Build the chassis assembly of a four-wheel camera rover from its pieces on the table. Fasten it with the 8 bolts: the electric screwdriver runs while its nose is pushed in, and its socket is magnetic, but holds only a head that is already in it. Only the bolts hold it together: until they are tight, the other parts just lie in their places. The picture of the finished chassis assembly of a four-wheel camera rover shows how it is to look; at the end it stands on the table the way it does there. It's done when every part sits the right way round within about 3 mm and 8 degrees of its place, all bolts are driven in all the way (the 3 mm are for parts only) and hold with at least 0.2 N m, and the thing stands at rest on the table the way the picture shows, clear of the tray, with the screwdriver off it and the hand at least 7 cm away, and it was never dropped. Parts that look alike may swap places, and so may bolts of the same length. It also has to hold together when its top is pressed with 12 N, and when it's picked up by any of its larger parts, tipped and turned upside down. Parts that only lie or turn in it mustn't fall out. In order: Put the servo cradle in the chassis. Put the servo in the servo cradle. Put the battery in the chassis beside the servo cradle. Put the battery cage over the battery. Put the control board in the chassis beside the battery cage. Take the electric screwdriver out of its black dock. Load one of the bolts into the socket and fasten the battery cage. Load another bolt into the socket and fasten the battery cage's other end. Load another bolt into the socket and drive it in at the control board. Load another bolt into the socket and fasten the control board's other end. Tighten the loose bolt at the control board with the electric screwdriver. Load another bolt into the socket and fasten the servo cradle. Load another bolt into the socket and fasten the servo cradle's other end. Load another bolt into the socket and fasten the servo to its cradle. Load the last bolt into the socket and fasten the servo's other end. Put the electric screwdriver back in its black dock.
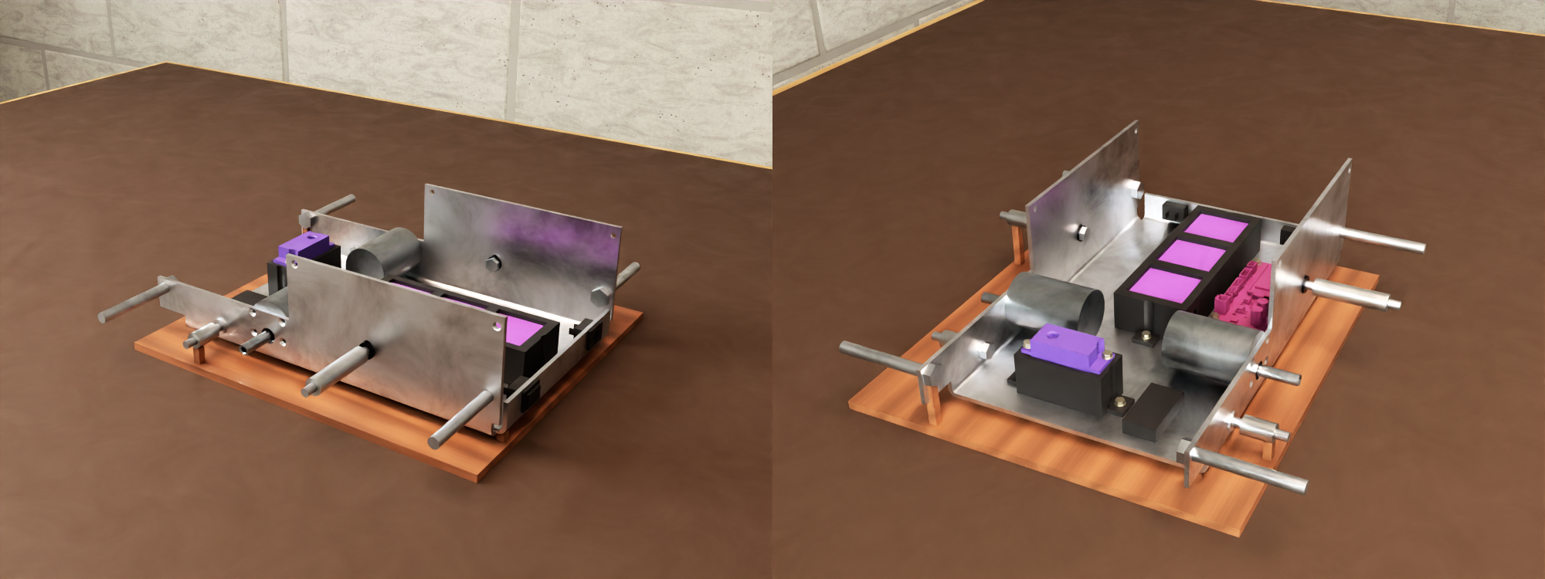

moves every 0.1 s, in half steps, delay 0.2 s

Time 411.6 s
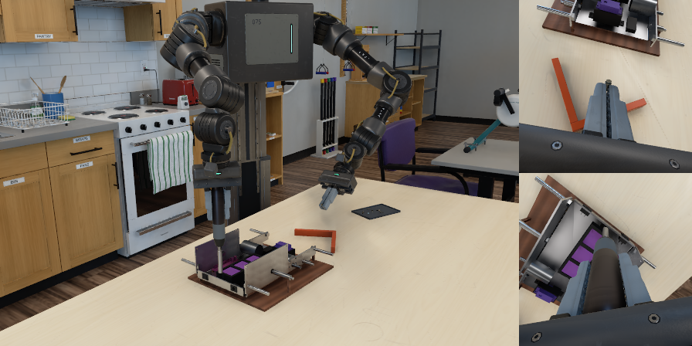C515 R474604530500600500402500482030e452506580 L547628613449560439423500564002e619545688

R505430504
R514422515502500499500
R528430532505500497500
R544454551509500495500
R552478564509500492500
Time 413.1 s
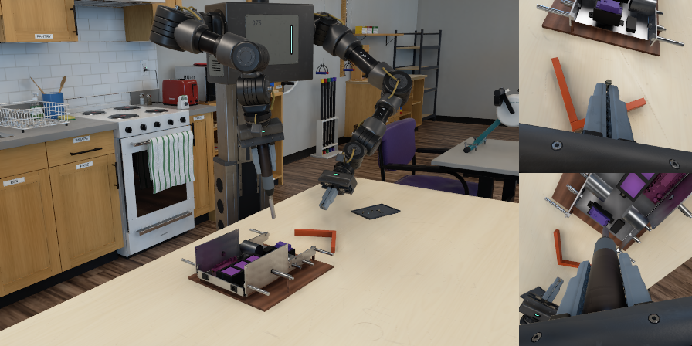C515 R504585563513598517403516484030e444493579 L547628614449561439423500564002e619545688

R556502567511500491500
R554502568509500492500
R555500569509500492500
R553502566509500492500
R550502561509500492500
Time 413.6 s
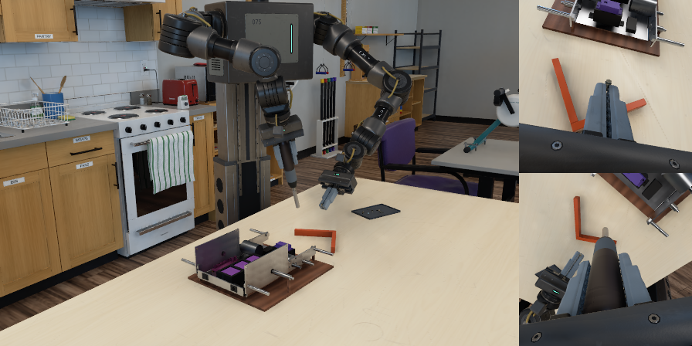C515 R521585583521594526404525486030e449498579 L547628613449560439423500564002e619544687

R547504556508498493500
R540506548507500496500
R534510538505500497500
R525516530502500496500
R515516521
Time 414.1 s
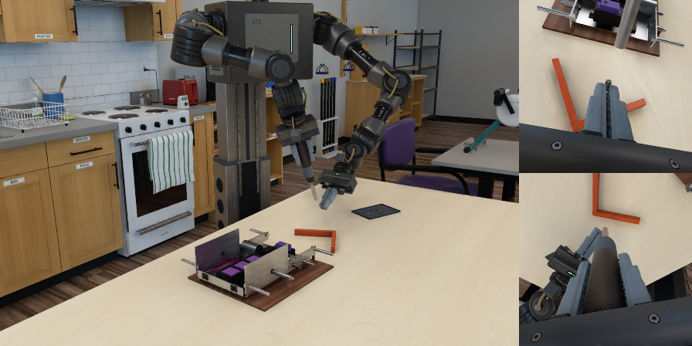C515 R533587598526591532406531488030e456504580 L547628613449560439423500564002e619544687

R507514512502500499500
R505508504
hold
hold
hold
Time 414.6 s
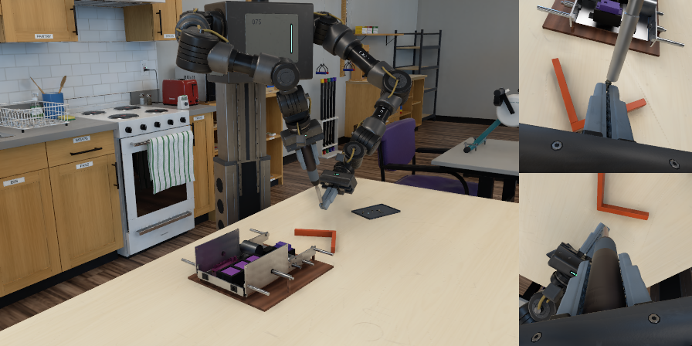C515 R537591601527590533406532488030e460508581 L547628613449560439423500564002e619544687

R498498501
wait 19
L501498502
L498494501
L497492502
L496492500
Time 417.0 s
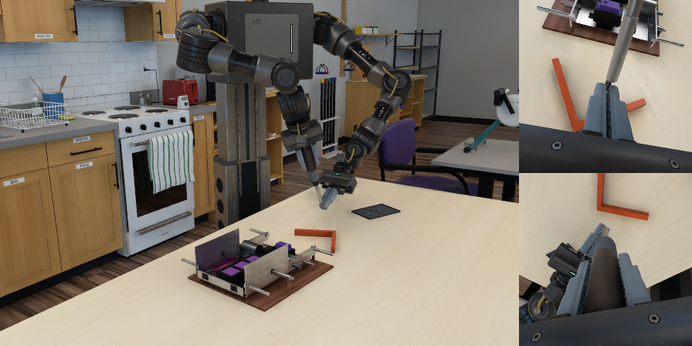C515 R537591601527590533406532488030e460508581 L548628613449560439423500564002e619544687

hold
L498498497
hold
L502498499
L503496501
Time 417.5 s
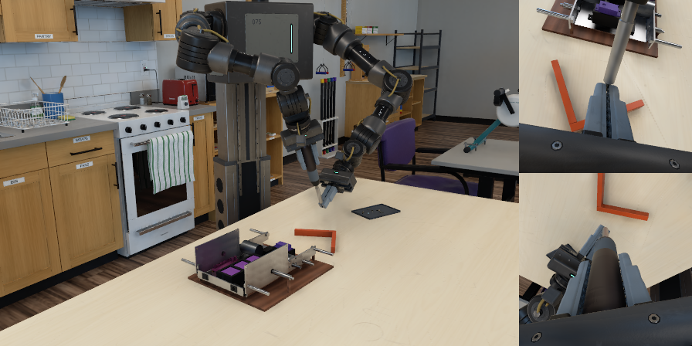C515 R537591601527591533406532488030e460508581 L547627613449561439423500564002e619543687

L501496502
L499498503
L497498502
hold
L495498499
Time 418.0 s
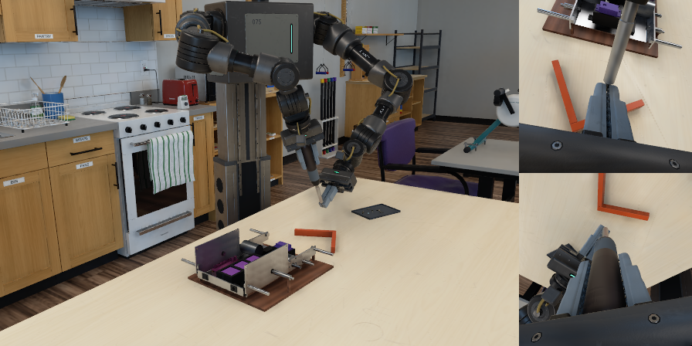C515 R537591601527590533406532488030e460508581 L547626613449561439423500564002e620543687

L496498498
hold
R501498502503506501500 L502496499
R501498502511530510500
R501500502517558520500e497510502 L500496500
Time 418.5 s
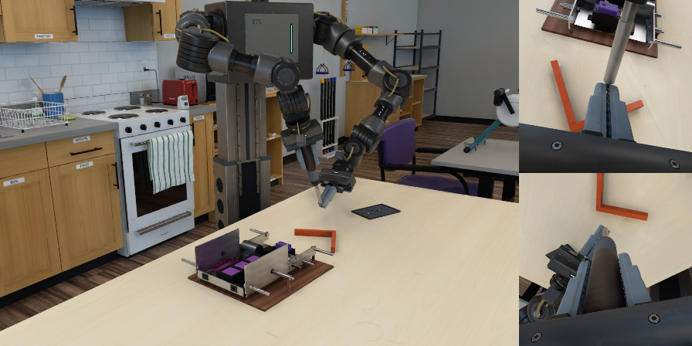C515 R537591601526591533406532488030e460508581 L547626613449561439423500564002e619543687

R501500502524578528500
R500498500526588531500
R500500500526588531500
R502500499525584530500 L500498500
R502498499520570525500
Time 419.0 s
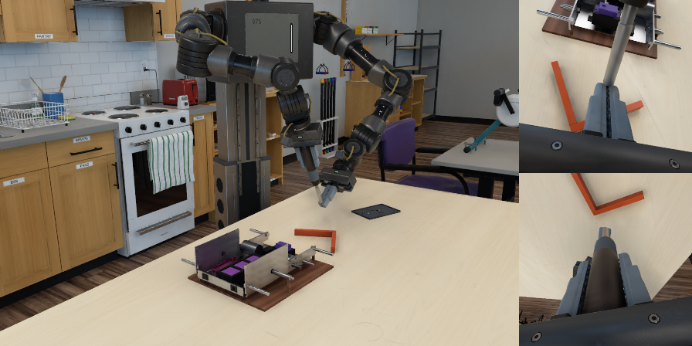C515 R537591601527590533410511542030e459511582 L547626613449561439423500564001e619543687

R503498501513550518500
R501498502506518506500 L500498500
R500498500498494497500
R500498500497490495500
hold
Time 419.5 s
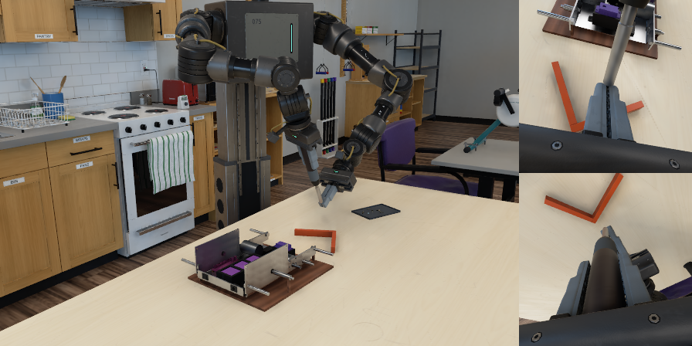C515 R537591601527590533444487581030e459514582 L547626613449561439423500564001e619543687

hold
hold
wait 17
L498500501500500500515
L498500501500500500508
hold
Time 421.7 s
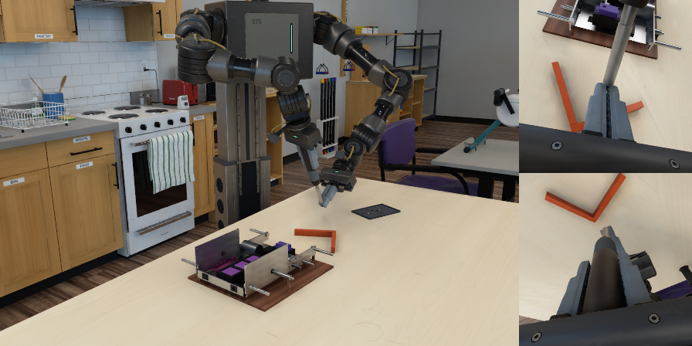C515 R537591601527590533440489579030e459514582 L547626613449561439423500564002e619543687

hold
hold
hold
hold
hold
R498496501 L501498502
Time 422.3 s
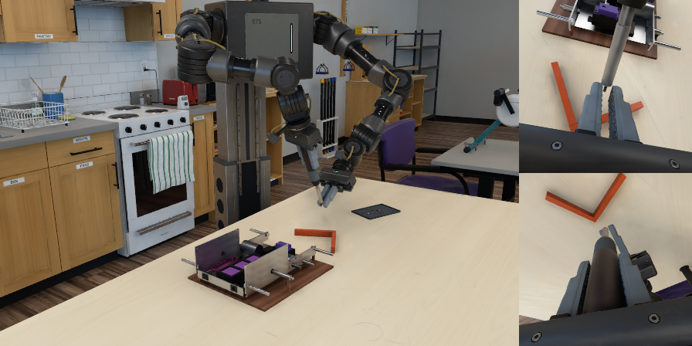C515 R537591601527590533440489579030e459514582 L547626613449561439423500564009e619543687

R496486498e497484495 L508492509
R491474489 L518486522500502496500
R479470477498500501500 L530492538502508487500
R465472465496500505500 L544504551506512478500
R454480451494500506500 L553514561509518469500
R448488440491500505500 L557518568511522463500e535464516
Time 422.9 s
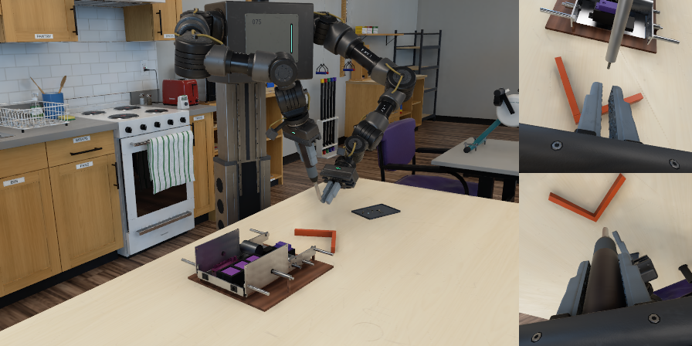C515 R535587598527591533440489579030e457511581 L551624617450563440425503566009e624540689

R443494436490500506500 L561518575512524462500
R442494434491500508500e475464494 L562518580515526463500e530470519
R444496433491500508500e480458493 L563518579515528463500
R443496432491500508500 L565520582516528465500e522480522
R445496435491500508500 L566516579519528465500e521482523
